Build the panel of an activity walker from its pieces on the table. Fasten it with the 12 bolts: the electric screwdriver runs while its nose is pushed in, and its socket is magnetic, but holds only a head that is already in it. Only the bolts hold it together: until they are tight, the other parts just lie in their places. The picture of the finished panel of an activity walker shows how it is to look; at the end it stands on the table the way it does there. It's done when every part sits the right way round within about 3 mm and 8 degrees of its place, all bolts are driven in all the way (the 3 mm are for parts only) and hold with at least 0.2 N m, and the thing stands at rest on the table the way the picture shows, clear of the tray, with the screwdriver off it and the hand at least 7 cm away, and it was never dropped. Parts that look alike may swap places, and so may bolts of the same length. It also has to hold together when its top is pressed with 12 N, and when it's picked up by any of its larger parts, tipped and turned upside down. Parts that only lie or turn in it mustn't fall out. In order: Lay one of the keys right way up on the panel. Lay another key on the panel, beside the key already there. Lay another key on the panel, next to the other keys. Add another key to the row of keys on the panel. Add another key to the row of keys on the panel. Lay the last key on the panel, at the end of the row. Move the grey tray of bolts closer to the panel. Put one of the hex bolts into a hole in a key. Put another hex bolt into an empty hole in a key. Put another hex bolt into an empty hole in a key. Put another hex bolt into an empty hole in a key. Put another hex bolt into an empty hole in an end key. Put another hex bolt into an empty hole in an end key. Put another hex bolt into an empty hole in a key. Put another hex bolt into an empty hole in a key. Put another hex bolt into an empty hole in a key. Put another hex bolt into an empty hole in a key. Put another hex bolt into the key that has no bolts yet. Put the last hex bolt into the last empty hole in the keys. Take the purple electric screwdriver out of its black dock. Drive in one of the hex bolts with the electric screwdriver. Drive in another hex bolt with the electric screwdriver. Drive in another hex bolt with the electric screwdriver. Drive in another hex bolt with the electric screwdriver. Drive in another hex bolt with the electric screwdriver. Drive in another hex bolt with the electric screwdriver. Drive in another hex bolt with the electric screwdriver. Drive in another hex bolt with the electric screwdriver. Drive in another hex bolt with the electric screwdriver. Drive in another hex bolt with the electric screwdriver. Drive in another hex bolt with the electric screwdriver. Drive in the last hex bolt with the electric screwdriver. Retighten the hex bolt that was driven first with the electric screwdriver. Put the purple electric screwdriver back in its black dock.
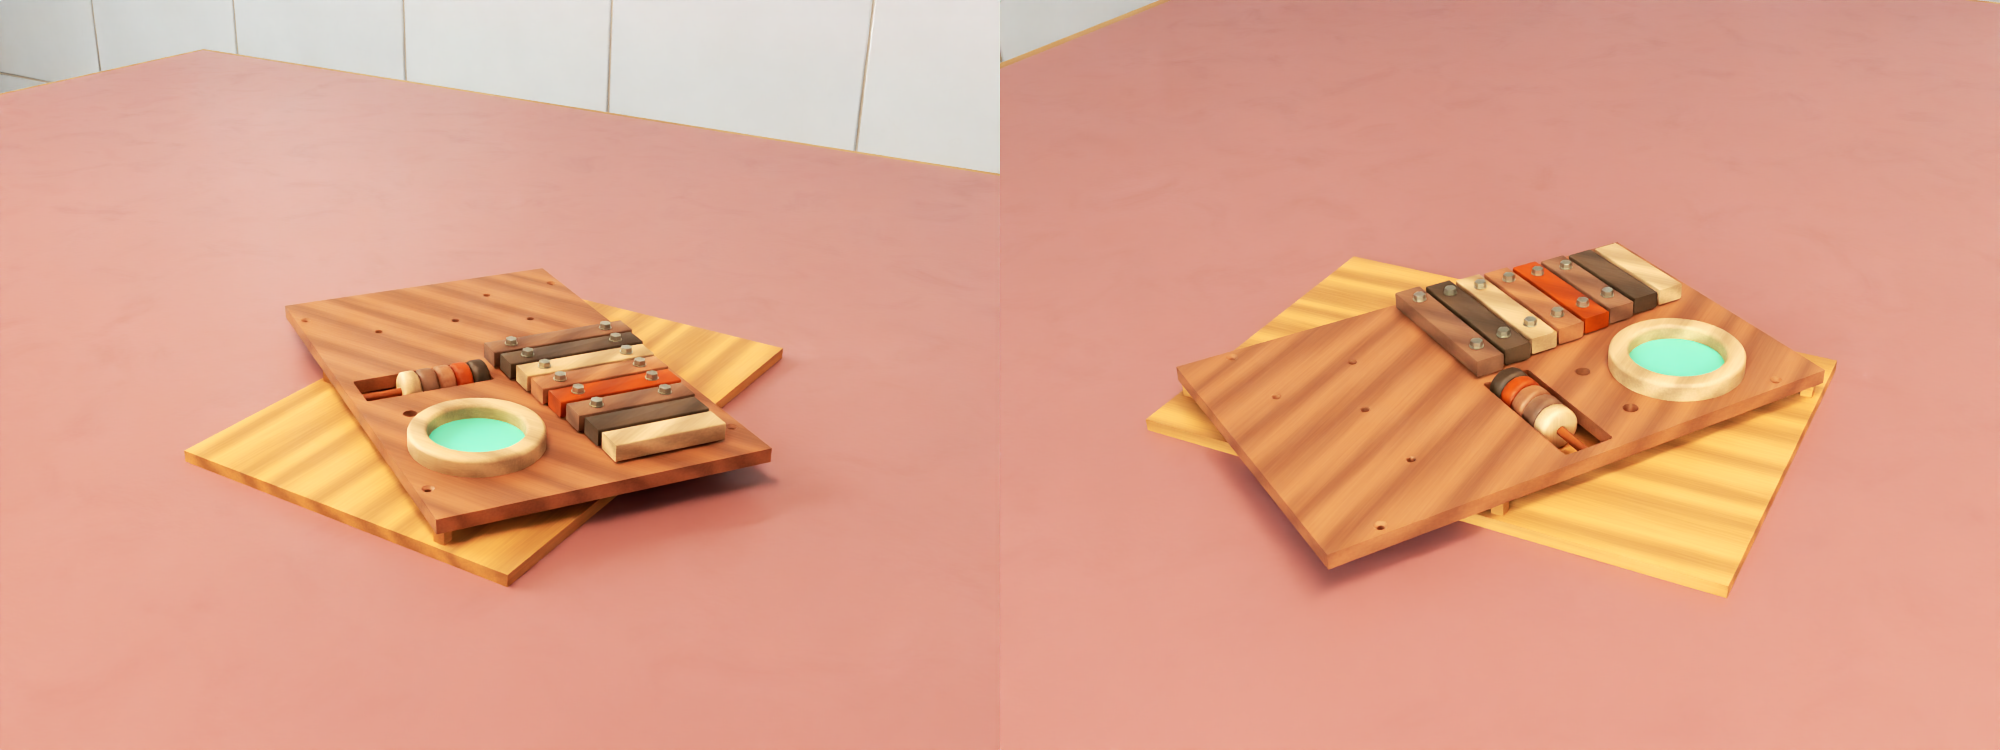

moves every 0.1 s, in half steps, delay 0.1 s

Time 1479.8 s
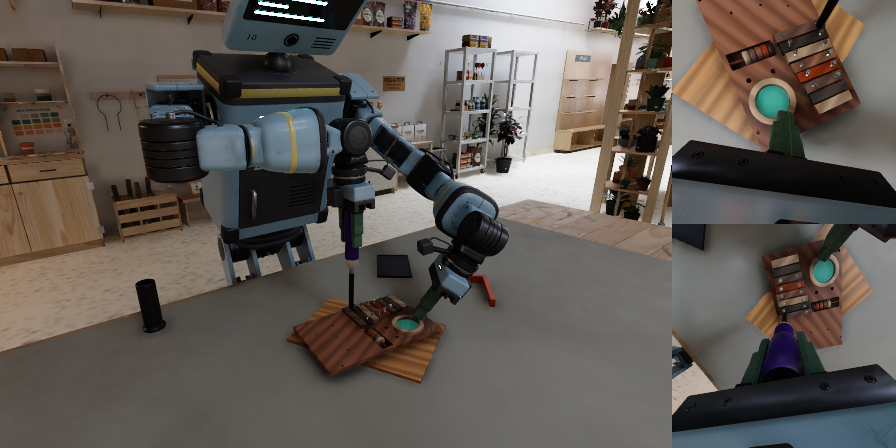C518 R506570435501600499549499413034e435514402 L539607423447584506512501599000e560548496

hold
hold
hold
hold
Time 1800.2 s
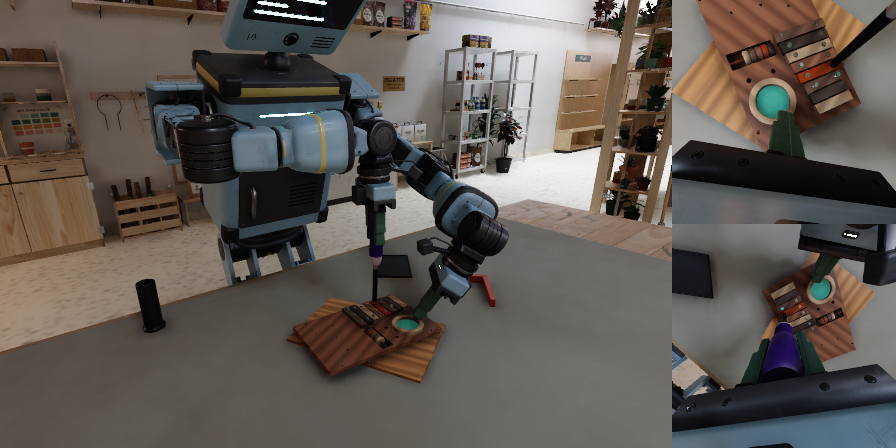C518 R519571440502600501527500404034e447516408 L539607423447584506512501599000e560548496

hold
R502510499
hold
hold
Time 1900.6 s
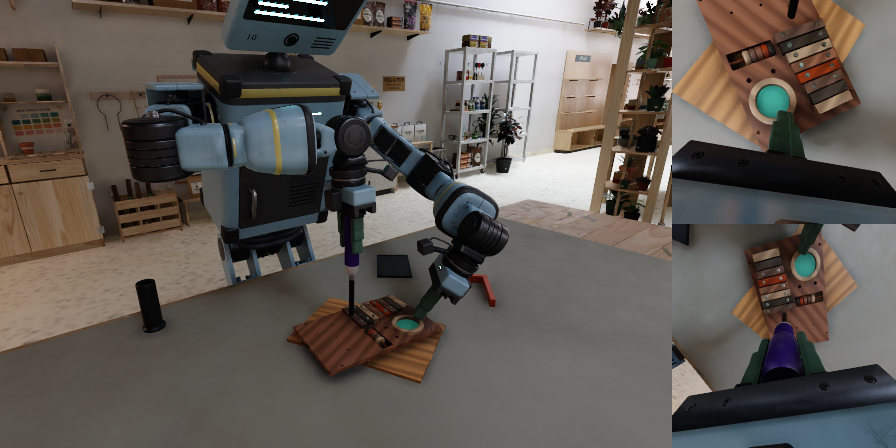C518 R505568423502600502549501413034e430513401 L539607423447584506512501599000e560548496

hold
hold
hold
hold
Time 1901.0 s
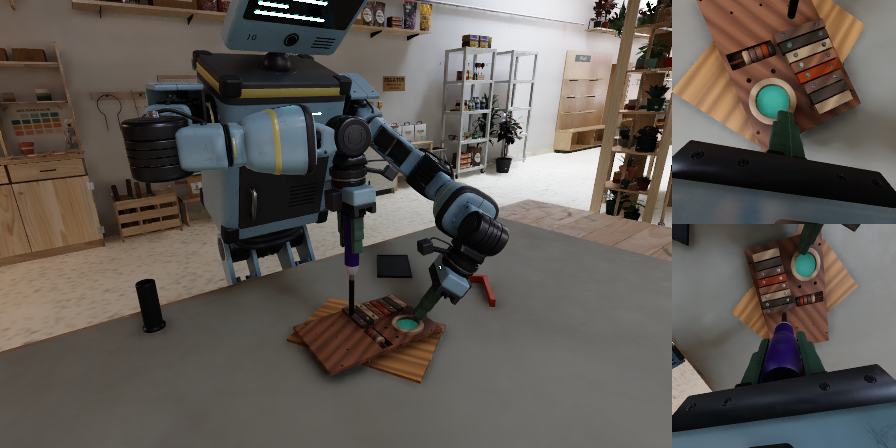C518 R505568423502600502549501413034e430513401 L539607423447584506512501599000e560548496

hold
hold
hold
hold
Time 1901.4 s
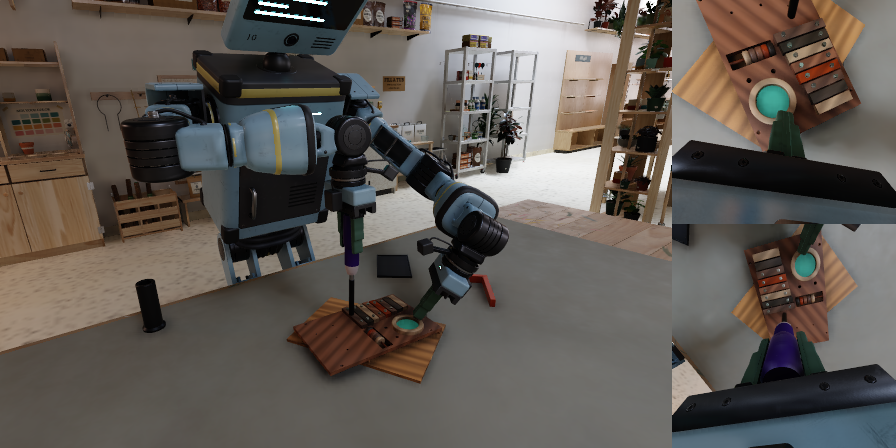C518 R505568423502600502549501413034e430513401 L539607423447584506512501599000e560548496

hold
hold
hold
hold
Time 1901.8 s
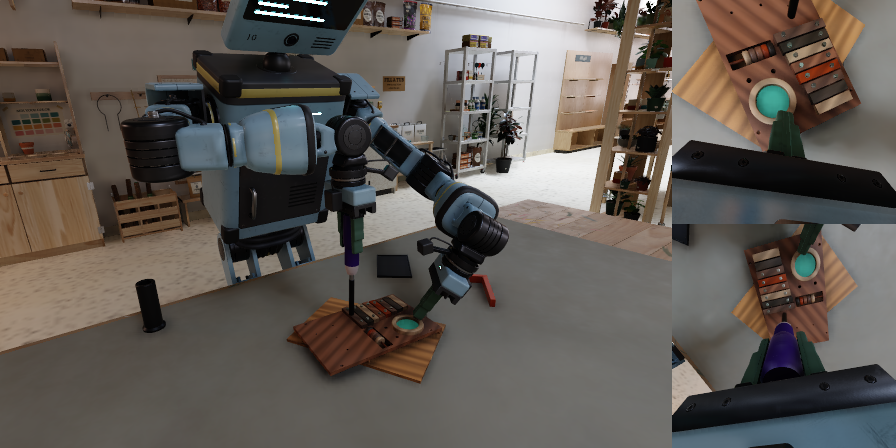C518 R505568423502600502549501413034e430513401 L539607423447584506512501599000e560548496

hold
hold
hold
hold
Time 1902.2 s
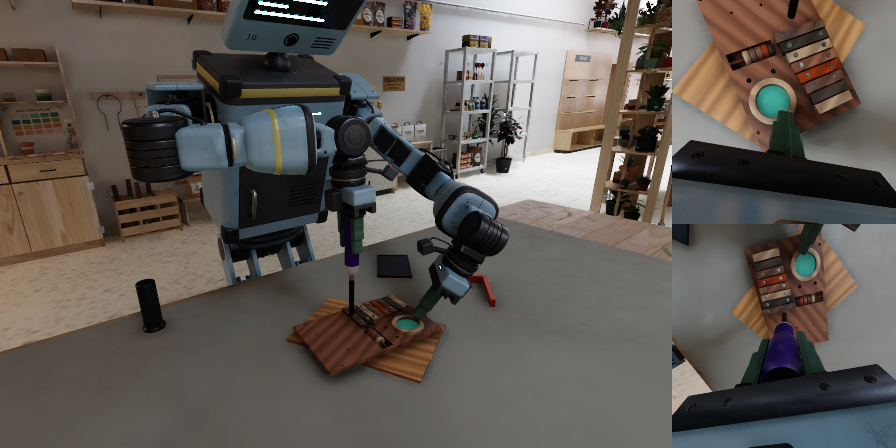C518 R505568423502600502549501413034e430513401 L539607423447584506512501599000e560548496

hold
hold
hold
hold
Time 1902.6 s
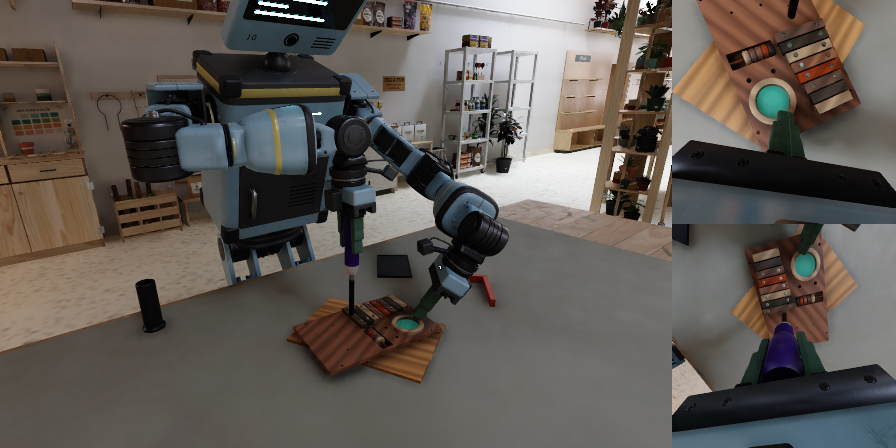C518 R505568423502600502549501413034e430513401 L539607423447584506512501599000e560548496

hold
hold
hold
hold
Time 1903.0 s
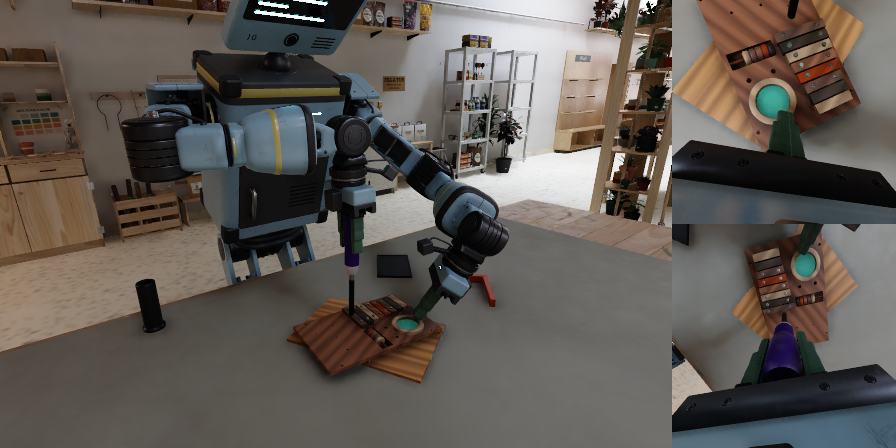C518 R505568423502600502549501413034e430513401 L539607423447584506512501599000e560548496

hold
hold
hold
hold
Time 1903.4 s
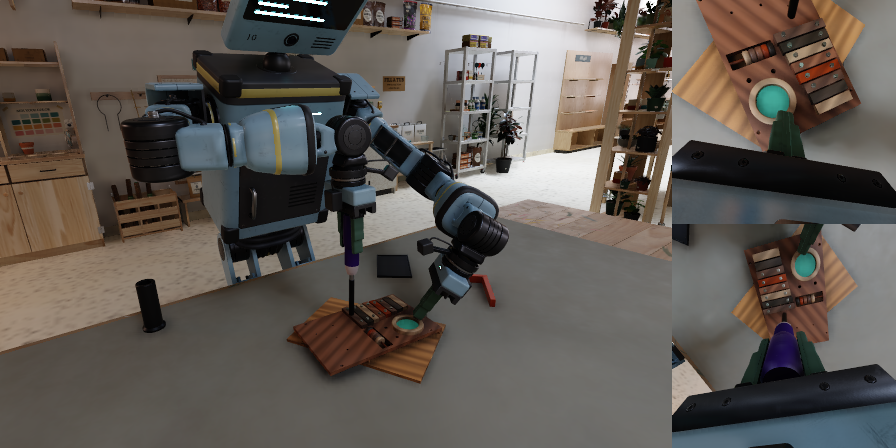C518 R505568423502600502549501413034e430513401 L539607423447584506512501599000e560548496

hold
hold
hold
hold
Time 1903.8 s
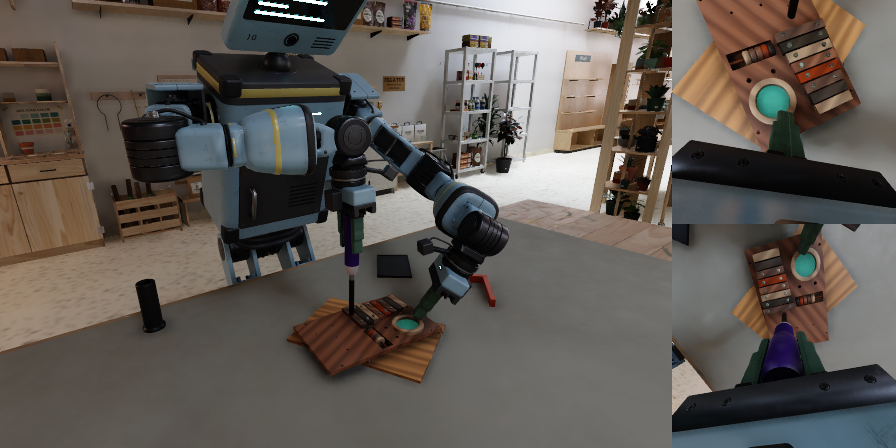C518 R505568423502600502549501413034e430513401 L539607423447584506512501599000e560548496

hold
hold
hold
hold
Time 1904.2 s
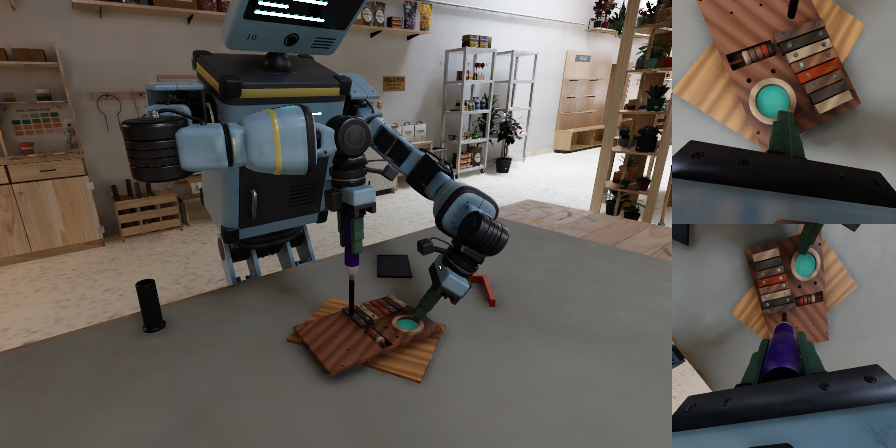C518 R505568423502600502549501413034e430513401 L539607423447584506512501599000e560548496

hold
hold
hold
hold
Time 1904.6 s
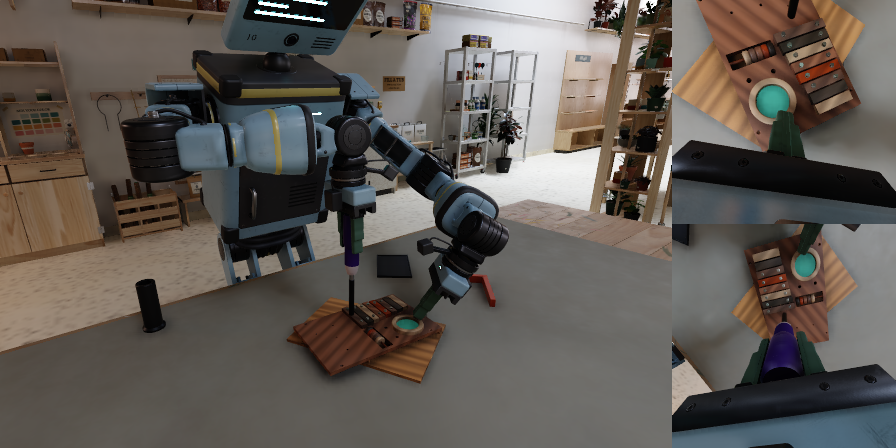C518 R505568423502600502549501413034e430513401 L539607423447584506512501599000e560548496

hold
hold
hold
hold
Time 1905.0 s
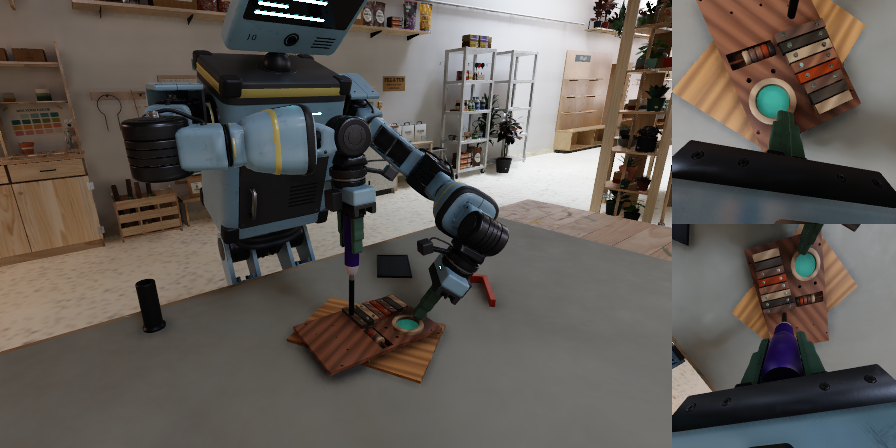C518 R505568423502600502549501413034e430513401 L539607423447584506512501599000e560548496

hold
hold
hold
hold
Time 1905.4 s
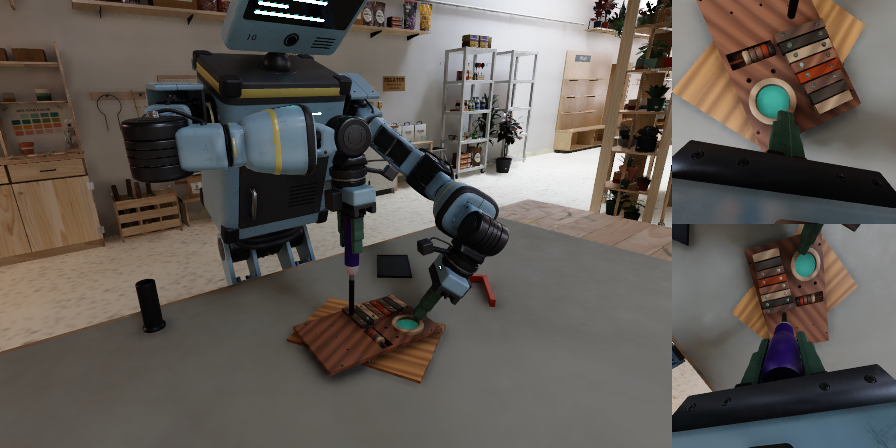C518 R505568423502600502549501413034e430513401 L539607423447584506512501599000e560548496

hold
R502494499
R502486499 L501516504
R502474499 L501512504
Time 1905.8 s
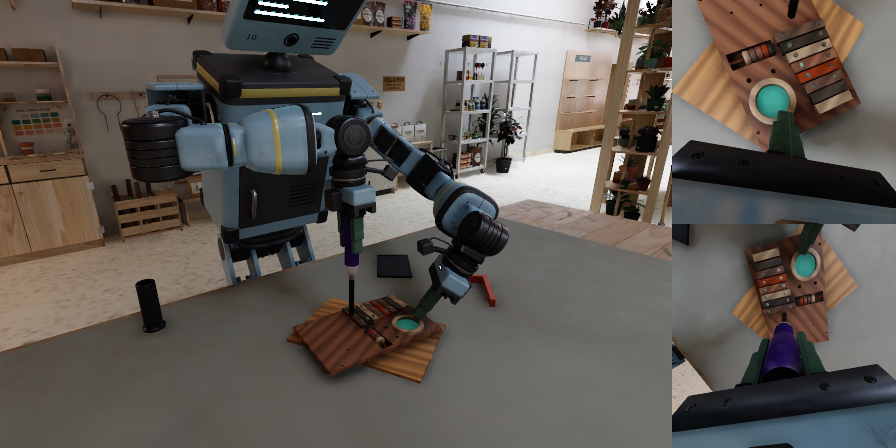C518 R505568423502600502549501413034e430513400 L539607423447584506512501599000e560548496

R502458499 L501506504
R502442499 L502498506
R502428499 L502486506
R501426502 L505472509500500497500
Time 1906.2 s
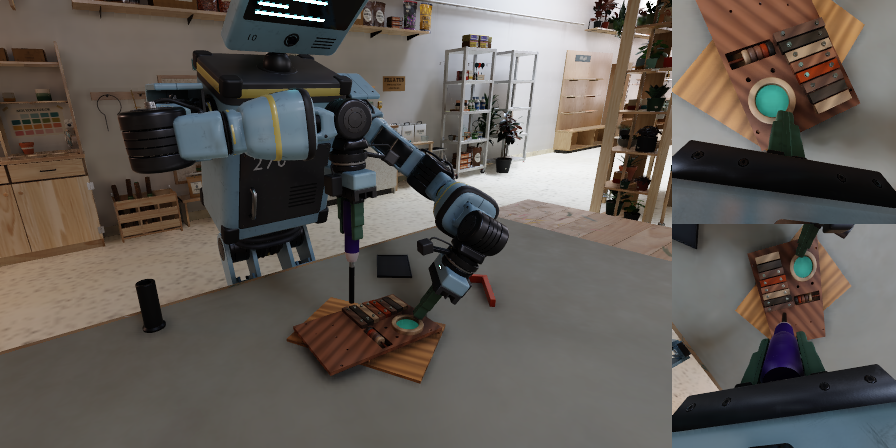C518 R505557423502600502549501413034e430507400 L539607424447585507512499599000e561548497

R501434502 L512466518498500494500
R500450500 L522468531498500491500
R500466500 L535468544499500488500
R500480500 L543470558499500486500
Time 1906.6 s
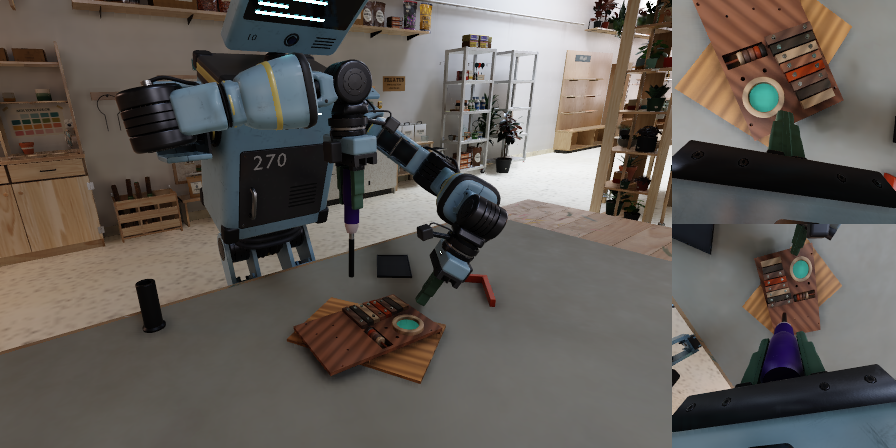C518 R505544423502600502549501413034e431501401 L543600429452588506512500599000e569547505

L550472570499500483500
R500498500 L555474576499500480500e554480575
L556474578499500480500
L556474578498500481500
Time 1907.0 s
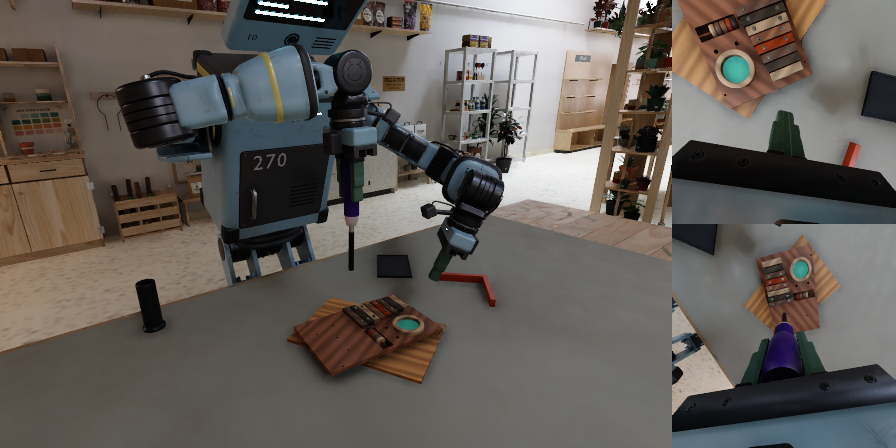C518 R505542423502600502549501413034e431500401 L552594442463593504511500599000e578545517

L558476579498500478500
L560474580498500478500
L559474578499500480500
L558476577499500480500
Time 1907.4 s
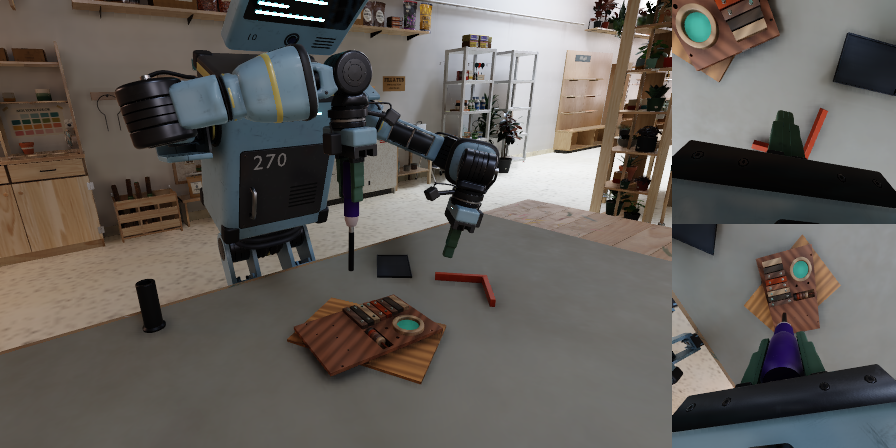C518 R505542423502600502549501413034e431500401 L567587462481598502511500599000e588538539

L556478573498502481500
L549478566498502481500
R500498500 L541480555499500486500
L531486542500500490500
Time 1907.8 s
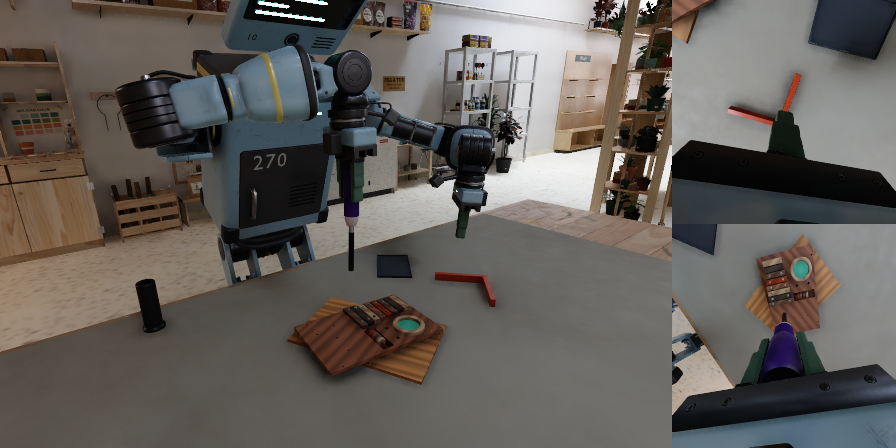C518 R505542423502600502549501413034e431501401 L577583476494600501512500599000e591533552

L520490528499500493500
L511494514
L505498506502500499500
L501500502
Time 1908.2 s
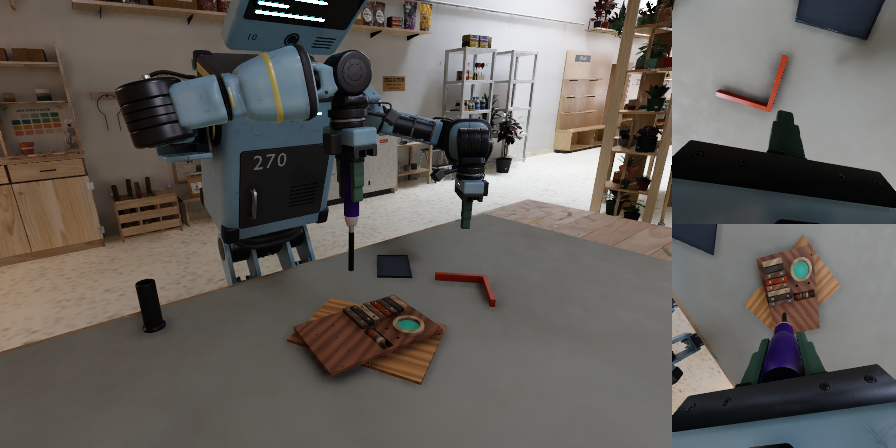C518 R505542423502600502549501413034e431500401 L582580483500600500512500599000e591529559

hold
hold
hold
hold
